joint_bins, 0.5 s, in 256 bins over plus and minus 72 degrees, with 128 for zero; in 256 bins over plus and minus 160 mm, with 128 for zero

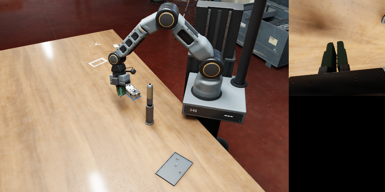R joints 85 38 102 23 51 -84, 153 -433 90, 29 17 -94, 26 94 24, 6. Torso joints 474. Base. Camera 1202 -32 934, -76 -20 -61, -25 97 0

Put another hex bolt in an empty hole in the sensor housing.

156 120 145 145 103 108 16 128 128 128 128
